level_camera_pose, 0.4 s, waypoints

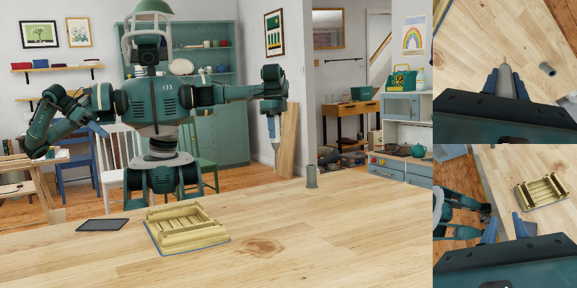R -403 153 1327, 70 71 8, 20 -8 -98, 32. L 189 197 1325, 0 100 0, 60 0 80, 30. Base. Camera 447, -1 16 99, 100 8 0
R399538582570571508520492402032 L547549581500600500560500580030 B500500500

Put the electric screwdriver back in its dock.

R399539582570571509520492402032 L555551583501600499555501583001
